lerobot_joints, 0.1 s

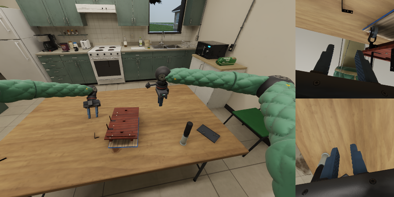R joints 88 50 -88 119 -91 91 -22, 675 -184 1042, 0 0 -100, 100 0 0, 22. L joints 97 36 -127 76 -44 101 34, 753 304 914, -78 -8 -62, 10 -100 1, 41. Torso joints 713. Base. Camera 152 -14 1487, 79 -13 -60, -16 -99 0
{"right_j1.pos": 87.8, "right_j2.pos": 50.4, "right_j3.pos": -88.1, "right_j4.pos": 118.7, "right_j5.pos": -91.5, "right_j6.pos": 90.5, "right_j7.pos": -22.1, "right_grip.pos": 20, "left_j1.pos": 96.9, "left_j2.pos": 36.2, "left_j3.pos": -126.8, "left_j4.pos": 76.4, "left_j5.pos": -44.2, "left_j6.pos": 101.5, "left_j7.pos": 34.1, "left_grip.pos": 37, "t1.pos": 713.0, "forward.pos": 0.0, "left.pos": 0.0, "turn_left.pos": 0.0}

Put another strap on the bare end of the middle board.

{"right_j1.pos": 88.3, "right_j2.pos": 50.4, "right_j3.pos": -87.8, "right_j4.pos": 118.7, "right_j5.pos": -90.9, "right_j6.pos": 90.9, "right_j7.pos": -22.1, "right_grip.pos": 20, "left_j1.pos": 93.8, "left_j2.pos": 35.6, "left_j3.pos": -128.1, "left_j4.pos": 70.9, "left_j5.pos": -42.7, "left_j6.pos": 102.0, "left_j7.pos": 32.3, "left_grip.pos": 41, "t1.pos": 706.2, "forward.pos": 0.0, "left.pos": 0.0, "turn_left.pos": 0.0}
